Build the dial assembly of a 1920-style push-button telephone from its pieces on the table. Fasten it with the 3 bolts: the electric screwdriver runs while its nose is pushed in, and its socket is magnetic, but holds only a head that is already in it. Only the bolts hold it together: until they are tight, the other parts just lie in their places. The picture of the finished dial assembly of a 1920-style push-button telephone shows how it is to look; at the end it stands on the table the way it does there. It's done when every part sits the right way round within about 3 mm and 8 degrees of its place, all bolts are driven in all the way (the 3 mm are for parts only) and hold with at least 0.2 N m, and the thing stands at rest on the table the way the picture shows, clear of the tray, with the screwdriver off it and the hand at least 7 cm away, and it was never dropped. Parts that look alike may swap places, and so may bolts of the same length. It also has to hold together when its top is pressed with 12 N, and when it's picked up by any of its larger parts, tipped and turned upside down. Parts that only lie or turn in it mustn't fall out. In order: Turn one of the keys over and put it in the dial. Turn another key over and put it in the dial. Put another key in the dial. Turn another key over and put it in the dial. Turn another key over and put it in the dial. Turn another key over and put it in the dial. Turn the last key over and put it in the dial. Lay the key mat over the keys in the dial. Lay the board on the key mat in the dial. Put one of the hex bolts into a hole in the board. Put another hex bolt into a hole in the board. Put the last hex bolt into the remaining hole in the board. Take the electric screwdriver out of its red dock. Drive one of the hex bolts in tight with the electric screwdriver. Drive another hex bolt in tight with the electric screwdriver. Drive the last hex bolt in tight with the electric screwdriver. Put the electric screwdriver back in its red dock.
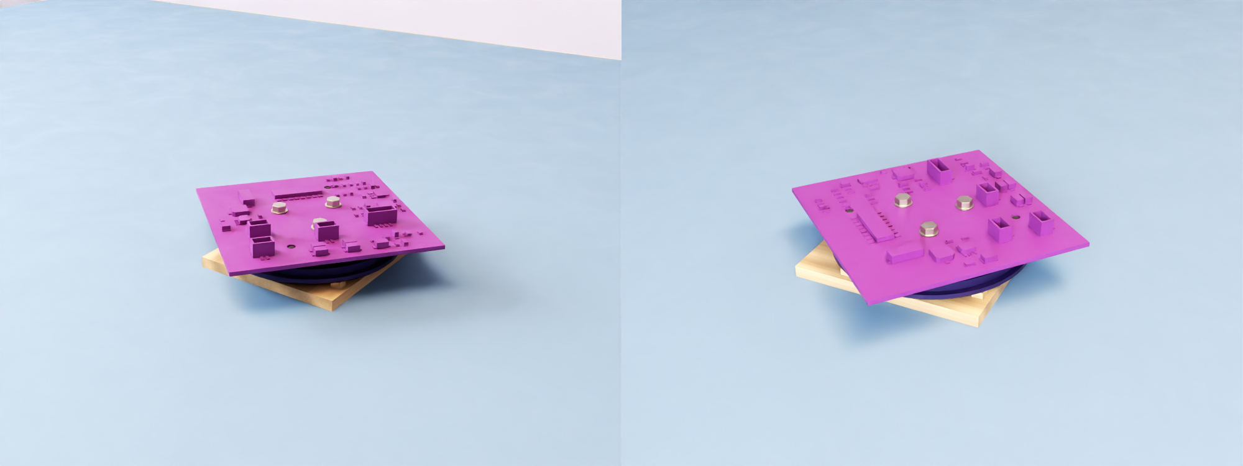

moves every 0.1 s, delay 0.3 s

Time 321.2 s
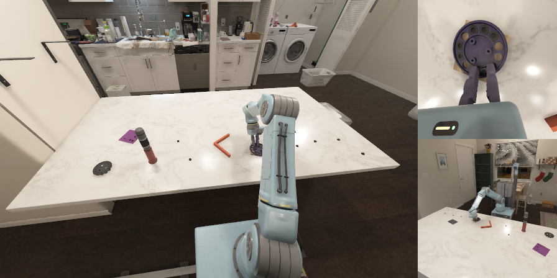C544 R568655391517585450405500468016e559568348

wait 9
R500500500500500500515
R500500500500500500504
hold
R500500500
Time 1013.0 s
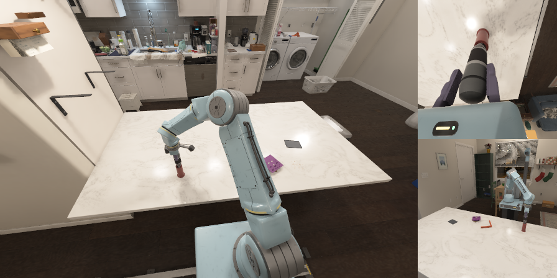C544 R457656365501600500517500401048e515556335

R500469501
R500468502
R500473501
R500480500
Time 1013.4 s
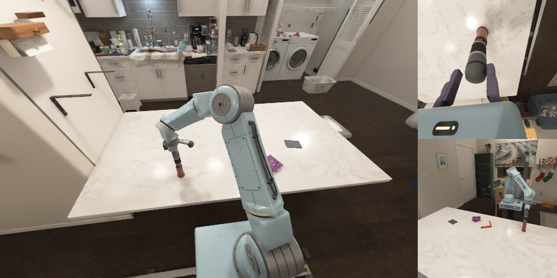C544 R457645364501600500517500401048e518551331

R500489500
hold
R500500500
hold
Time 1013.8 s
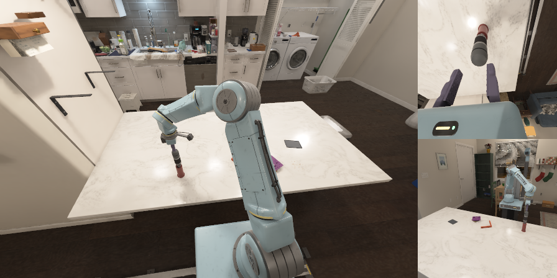C544 R457636364501600500517500401048e519547328

hold
hold
hold
hold
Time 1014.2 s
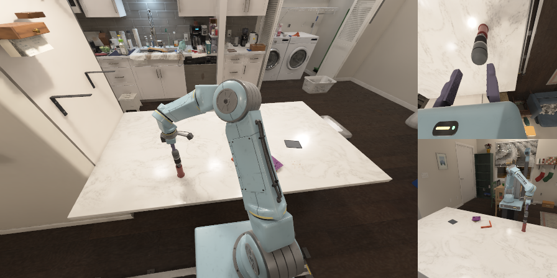C544 R457636364501600500517500401048e519547328

hold
hold
hold
hold
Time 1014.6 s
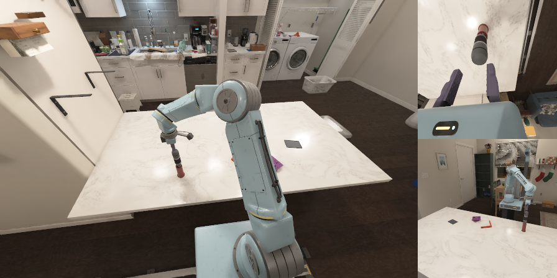C544 R457636364501600500517500401048e519547328

done
